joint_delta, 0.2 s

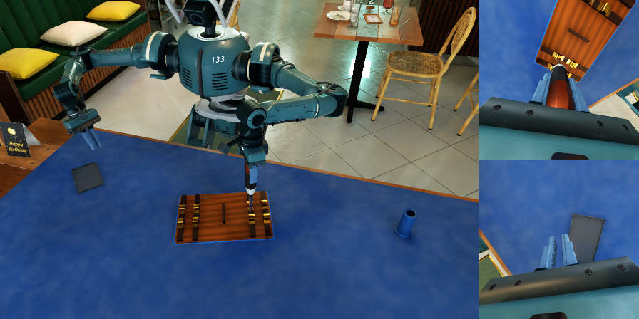R joints 68 80 -66 112 -80 78 -40, 412 -323 893, 12 33 -94, 94 -33 0, 12. L joints 94 54 -81 95 -86 102 -14, 480 290 966, 0 -1 -100, -82 -57 0, 31. Torso joints 316. Base. Camera 1201 518 1663, -72 -26 -64, -32 95 -3

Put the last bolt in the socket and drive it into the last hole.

R499503499502496498502500 L501540484485494490445469 T502 B500500500
